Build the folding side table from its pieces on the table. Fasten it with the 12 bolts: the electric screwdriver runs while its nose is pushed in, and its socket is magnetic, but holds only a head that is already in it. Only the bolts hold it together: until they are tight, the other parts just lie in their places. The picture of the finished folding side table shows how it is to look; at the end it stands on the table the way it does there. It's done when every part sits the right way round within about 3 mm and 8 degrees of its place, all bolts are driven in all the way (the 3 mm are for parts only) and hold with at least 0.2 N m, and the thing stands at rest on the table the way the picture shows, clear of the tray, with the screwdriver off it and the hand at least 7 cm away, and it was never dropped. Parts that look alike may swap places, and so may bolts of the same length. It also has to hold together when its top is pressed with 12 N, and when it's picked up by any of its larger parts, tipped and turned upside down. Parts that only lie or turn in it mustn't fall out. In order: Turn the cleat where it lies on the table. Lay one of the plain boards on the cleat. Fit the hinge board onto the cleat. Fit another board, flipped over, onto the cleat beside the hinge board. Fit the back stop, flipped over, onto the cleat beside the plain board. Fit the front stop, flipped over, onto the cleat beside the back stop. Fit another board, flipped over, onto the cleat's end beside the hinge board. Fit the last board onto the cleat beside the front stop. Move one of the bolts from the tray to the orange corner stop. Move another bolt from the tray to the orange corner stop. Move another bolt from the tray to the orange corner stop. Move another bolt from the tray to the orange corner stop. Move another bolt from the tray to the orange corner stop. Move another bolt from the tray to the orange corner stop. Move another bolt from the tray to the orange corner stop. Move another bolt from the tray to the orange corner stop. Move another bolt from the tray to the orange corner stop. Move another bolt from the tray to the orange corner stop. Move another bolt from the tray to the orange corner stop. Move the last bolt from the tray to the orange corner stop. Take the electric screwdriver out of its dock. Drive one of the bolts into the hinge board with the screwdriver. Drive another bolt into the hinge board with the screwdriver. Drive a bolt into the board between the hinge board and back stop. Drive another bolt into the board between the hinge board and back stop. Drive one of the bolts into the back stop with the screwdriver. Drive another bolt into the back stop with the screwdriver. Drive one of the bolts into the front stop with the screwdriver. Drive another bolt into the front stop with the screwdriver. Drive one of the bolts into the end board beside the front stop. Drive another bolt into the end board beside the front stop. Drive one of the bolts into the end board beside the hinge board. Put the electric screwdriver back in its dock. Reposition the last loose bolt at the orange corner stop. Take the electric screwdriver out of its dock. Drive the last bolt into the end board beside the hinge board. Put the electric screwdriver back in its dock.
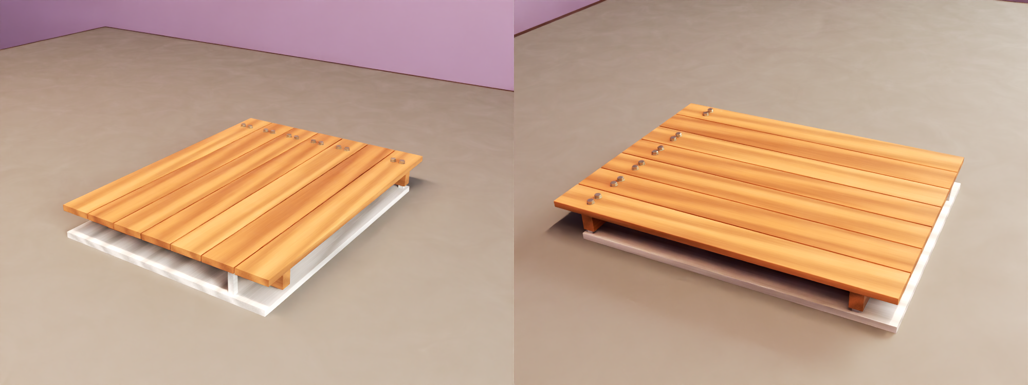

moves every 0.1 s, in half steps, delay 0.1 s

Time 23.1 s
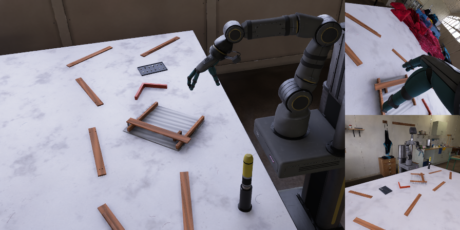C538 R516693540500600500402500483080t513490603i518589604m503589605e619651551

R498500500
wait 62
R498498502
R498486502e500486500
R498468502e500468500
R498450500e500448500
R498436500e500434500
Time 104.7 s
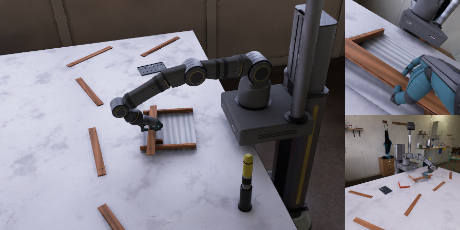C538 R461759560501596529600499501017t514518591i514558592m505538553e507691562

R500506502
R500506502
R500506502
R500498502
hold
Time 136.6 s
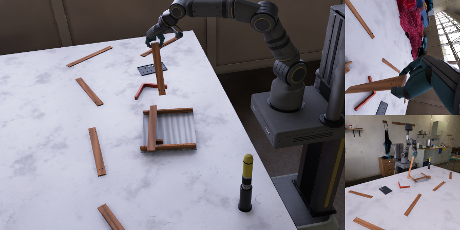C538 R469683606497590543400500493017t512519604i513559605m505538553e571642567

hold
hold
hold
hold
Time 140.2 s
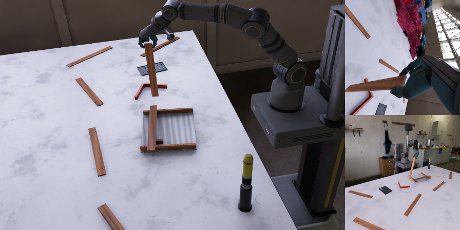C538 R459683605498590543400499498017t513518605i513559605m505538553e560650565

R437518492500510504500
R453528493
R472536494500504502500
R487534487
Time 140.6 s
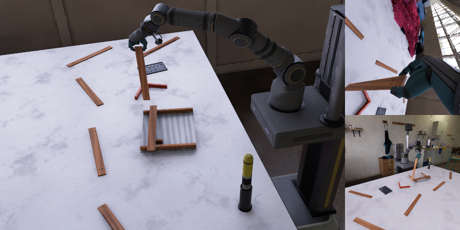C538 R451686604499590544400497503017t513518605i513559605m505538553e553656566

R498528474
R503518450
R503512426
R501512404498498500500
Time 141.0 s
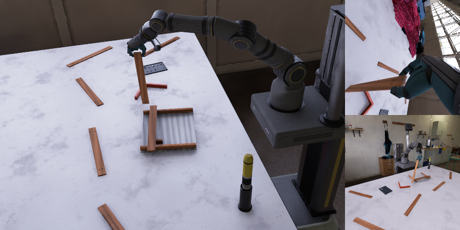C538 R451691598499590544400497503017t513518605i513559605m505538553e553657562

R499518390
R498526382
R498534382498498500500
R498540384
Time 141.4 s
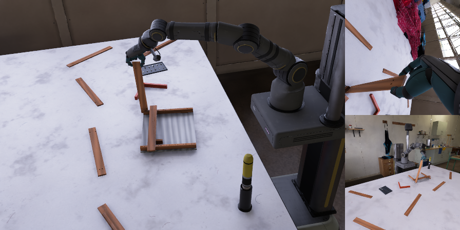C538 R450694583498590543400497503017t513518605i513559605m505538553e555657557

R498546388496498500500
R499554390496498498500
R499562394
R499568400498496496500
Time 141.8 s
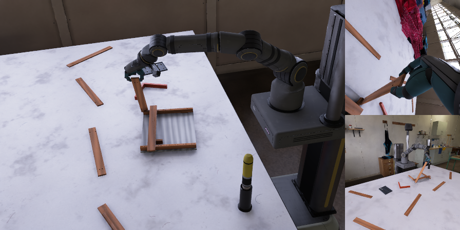C538 R450701566498591542400497502017t513518605i513559605m505538553e555660549

R498576406497492492500
R496582412497490488500
R497590420497490486500
R497594426497492484500
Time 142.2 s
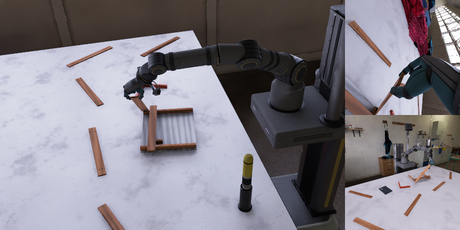C538 R449713551500591541400501498017t513518605i513559605m505538553e554666544

R497598432497494486500
R498602442495498488500
R499606450495500490500
R499608458496504494500
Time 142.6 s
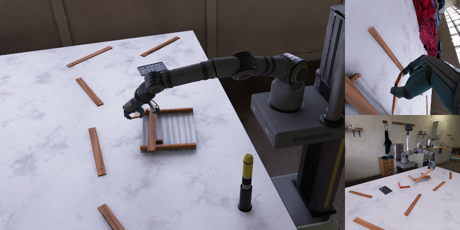C538 R449728540506592540400508495017t513518605i513559605m505538553e549676542

R500606466498504496500
R496596474498504498500
R497582482498504498500
R495570488
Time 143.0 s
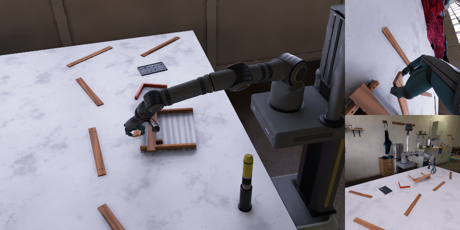C538 R449745534509592538401511498017t513519605i513559605m505538553e545689541

R497560492498502498500
R498550496
R500540498498502498500
R500526500
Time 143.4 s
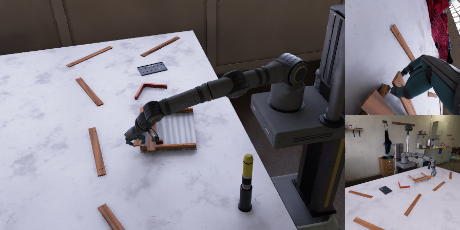C538 R449753533510592538401512499017t513519605i513559605m505538553e544695543

hold
hold
hold
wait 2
Rt500509498
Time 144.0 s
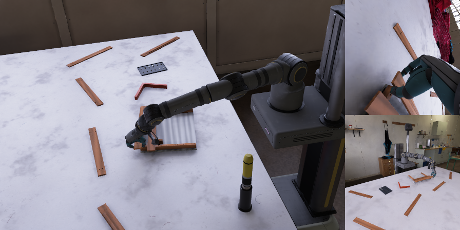C538 R449756533511592537401512499017t513519604i513559605m505538553e543698544

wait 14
R498498498500502500500
R500498496500504500500
hold
R502500502500504500500e495522514
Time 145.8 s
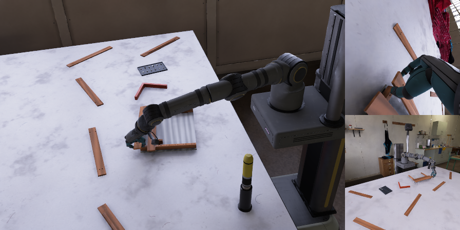C538 R448756533511592537401512500017t513519604i513559605m505538553e542700545

R500500504
R501500508e502496494
Rt502509499
hold
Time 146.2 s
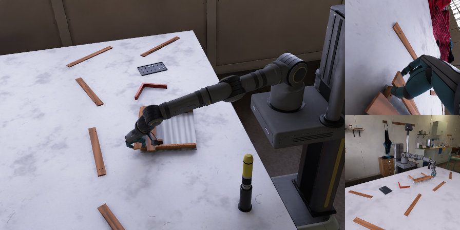C538 R448756533512592537401512502017t512519604i513559605m505538553e541702547

R500498500
Rt501510498
hold
hold
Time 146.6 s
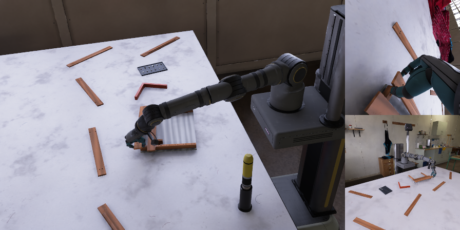C538 R449756533512592537401512501017t513518605i513558605m505538553e542701546

Rt501509498
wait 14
Rt502510498
R500498502500502500500
hold
hold
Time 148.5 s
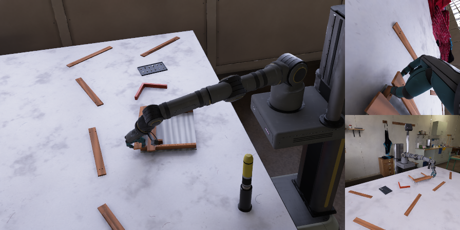C538 R448756533512592537401512502017t513518605i513558605m505538553e542702547

hold
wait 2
R504500498500504500500e497510508
hold
R504500500500506500500
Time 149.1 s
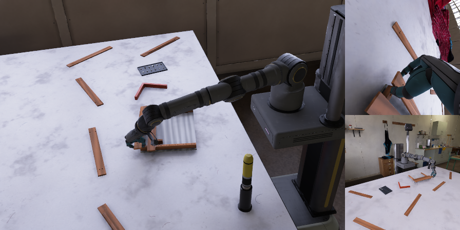C538 R449756533512592537401512503017t513518605i513558605m505538553e541703547

R502500504e503500492
R500498506
hold
Re493504517
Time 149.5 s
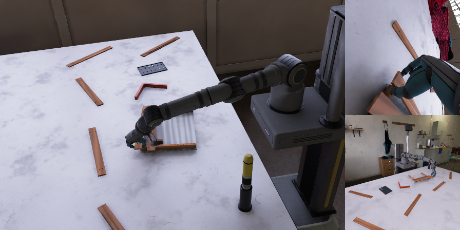C538 R449756533513592537401512505017t513518605i513558605m505538553e542703547

Re490508525
Re490508527
Re492504523
Rt501509498e492502523
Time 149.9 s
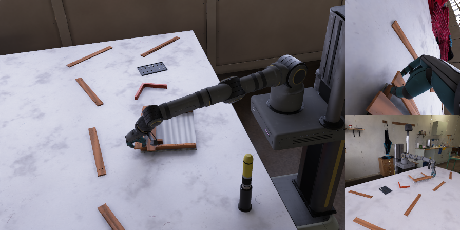C538 R449756533513592537401512505017t513518605i513558605m505538553e541704547

Re491502521
Re491502521
Re491502521
Re491502521
Re491502521
Re507484485
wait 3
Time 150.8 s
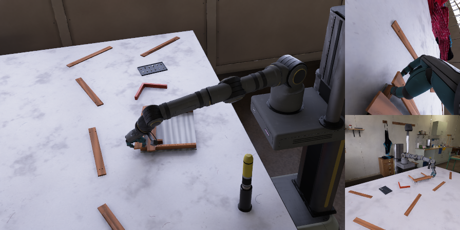C538 R449756533513592537401512505017t513518604i513558605m505538553e542703547

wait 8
R500502500
R500504500
R500510498500500502500
R498512498e503500492
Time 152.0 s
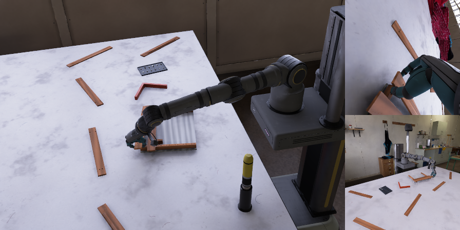C538 R449756533513592537401512505017t513518604i513558605m505538553e541704547

R498512498500500506500
R500510500501500508500
R504508500499500508500
R504506502499500508500
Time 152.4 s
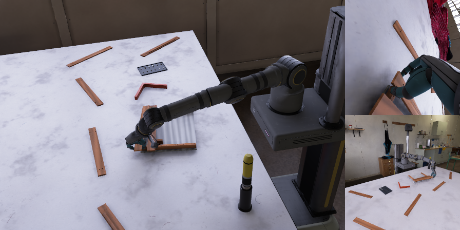C538 R449758533511592537401510505017t513518604i513558605m505538553e543702544

hold
R502502502500500504500
hold
hold
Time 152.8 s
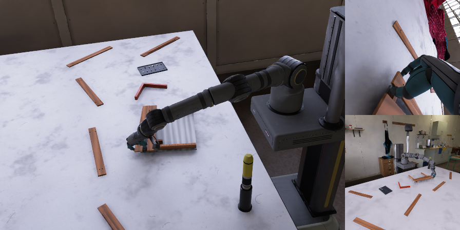C538 R449759533508593536400506505017t513518604i513558605m505538553e545698540

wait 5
Rt500505499i500495499
Rt500501500i500499500
Rt500499500i500501500
Rt500499500i500502500
Rt500498500i500502500
Rt500498500i500502500
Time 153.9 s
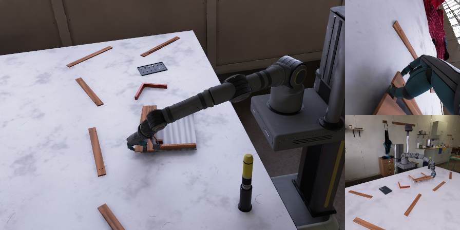C538 R449759533507593537400506505020t513517605i513561606m505538553e545697540

hold
Ri500502500m500499504
Ri500501500m500498506
Rm500499506
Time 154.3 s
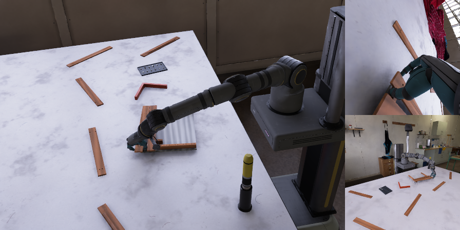C538 R449759533507593537400506505022t513515605i513563606m505537555e545697540

Rm500500505
Rm500501504
Rt500501500
hold
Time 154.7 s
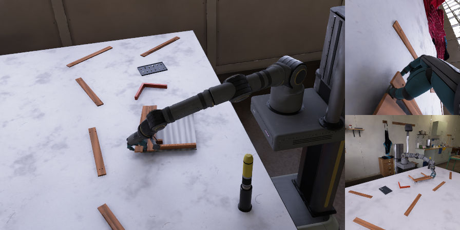C538 R449759533507593537400506505021t513516605i513563606m505537562e545697540

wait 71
R500494502
R498486502
R498478506494500498500t500495500i500505500
R497472514486500497500t500492500i500508500
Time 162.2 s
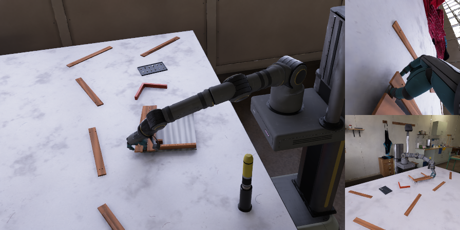C538 R449758533507593537400506505022t513516605i513563606m505537562e545697540

R498474524474500494500e499452512
R500478532463500490500
R501482538455502489500
R501486540451502487500
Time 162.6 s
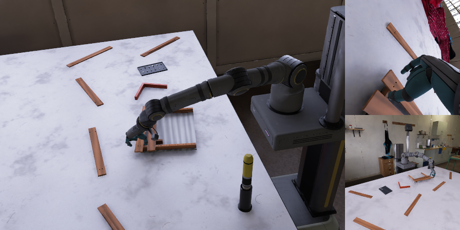C538 R449755536511597521401511504033t513508605i513571606m505537562e545689543

R499488540449502487500
R499488540449500487500
R499492538451500489500
R498496536455500491500
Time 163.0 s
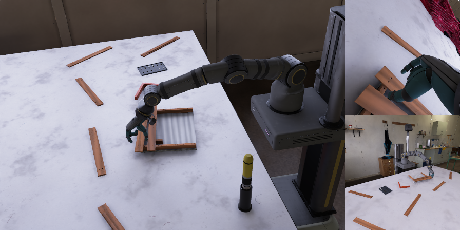C538 R449753541518598495402518501033t513508605i513571606m505537562e542683553

R500506528465502492500
R499520518
R503526510
R504524504
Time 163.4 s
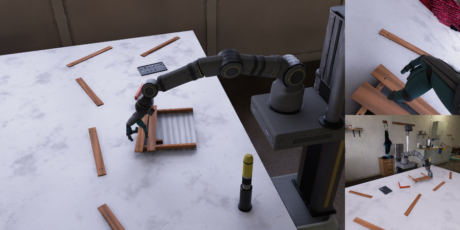C538 R449755544521596480402521499033t513508605i513571606m505537562e540683560

R508516501
R512508501
R512502501
R514500501
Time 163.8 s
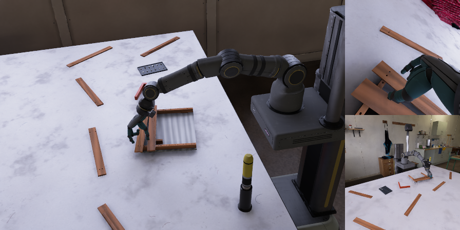C538 R450757544521596480402521499033t513508605i513571606m505537562e540683560

R516498501
R516498501
R516498501
R516498501
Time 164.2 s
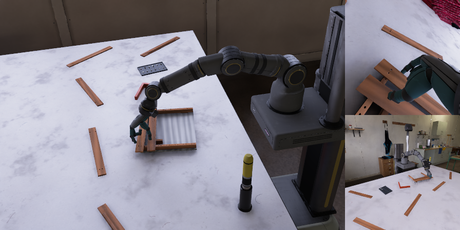C538 R453757544521596480402521499033t513508605i513571606m505537562e542679559

R514498501
R510500501
R506500502
R504500502
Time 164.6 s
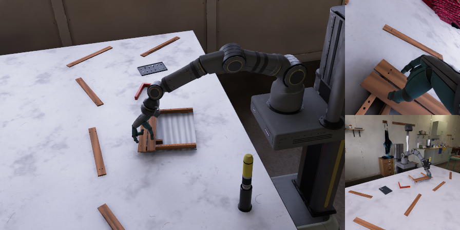C538 R455757544520596480402521499033t513508605i513571606m505537562e543677559

hold
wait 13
R498498502
R496496500
R494488500
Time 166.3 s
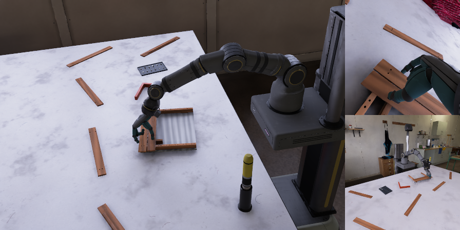C538 R455757544521596480402521499033t513508605i513571606m505537562e543676559

R496476496
R503466484
R513468453
R523478424
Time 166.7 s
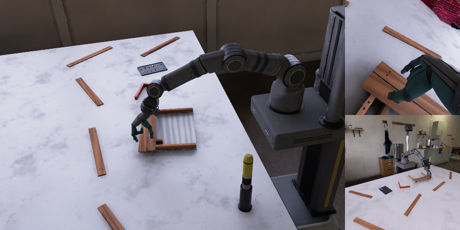C538 R454754543521596480402521499033t513508605i513571606m505537562e544675558

R526490408500498500500
R524502410
R518514437
R512524467
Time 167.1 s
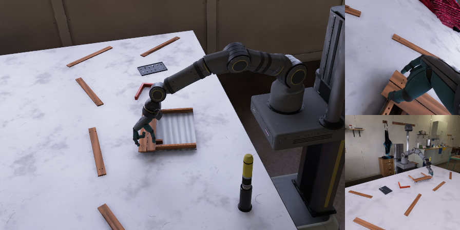C538 R458752532521596480402521498033t513508605i513571606m505537562e546674553

R506526494
R500520506
R499512510
hold
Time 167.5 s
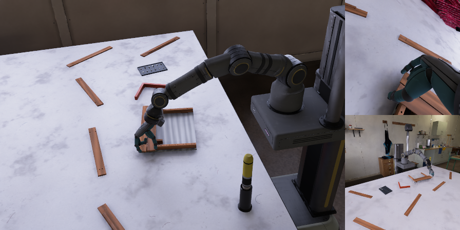C538 R459756528521596480402521498033t513508605i513571606m505537562e546675551

R500502506
hold
hold
hold
hold
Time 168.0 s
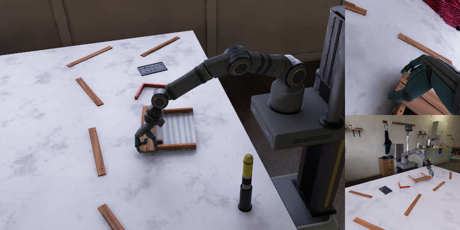C538 R459756529521596480402521498033t513508605i513571606m505537562e546675551

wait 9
R500498500
R500496498
R500492496
R498482500
R495474508
R482474535
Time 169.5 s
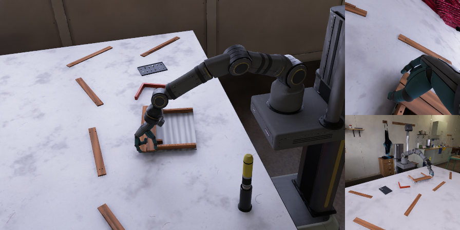C538 R459755528521596480402521498033t513508605i513571606m505537562e546675551

R470480564
R462492585
R462500589
R473512568
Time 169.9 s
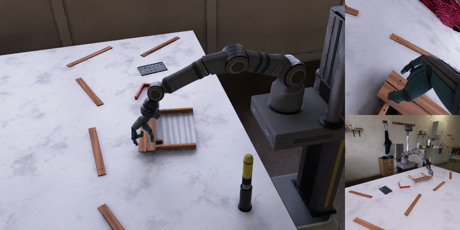C538 R455752537521596480402521498033t513508605i513571606m505537562e544675555

R485522541
R495526518
R501524508
R506516504e502500494
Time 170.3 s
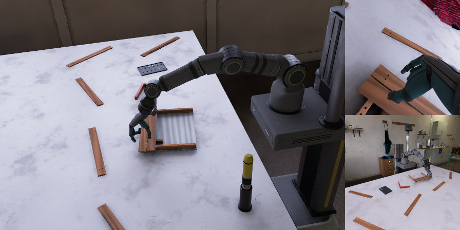C538 R452755544521596480402521498033t513508605i513571606m505537562e542679560

R510510501
R514504499
R514500499
R512500501
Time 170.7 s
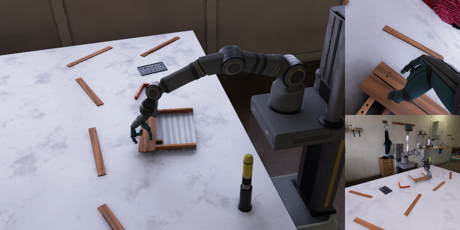C538 R453757544521596480402521498033t513508605i513571606m505537562e542679559

R508498501
hold
hold
hold
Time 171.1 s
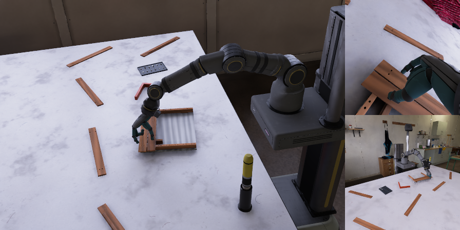C538 R455757544521596480402521498033t513508605i513571606m505537562e543677559

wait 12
R500498500
R496496500
R494488500
R494476502
R497468516504502500500
R501470542516506499500
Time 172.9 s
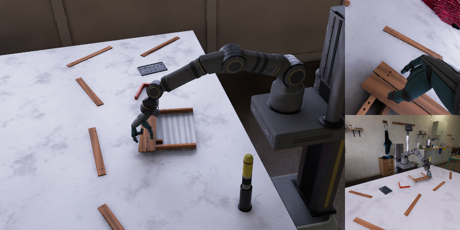C538 R454754544521596480402521498033t513508605i513571606m505537562e543676559

R505478570528508496500
R508488590536510496500
R509494602542512493500
R511498605544512493500
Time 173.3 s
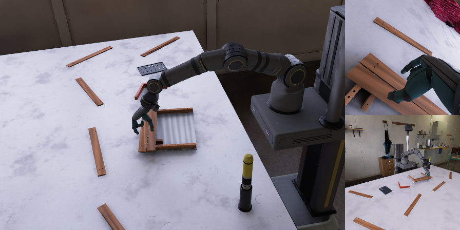C538 R455752556522597494403522506033t513508605i513571606m505537562e544675557

R511500609546512493500
R510500612546512495500
R510502612546512495500
R509502610546512495500
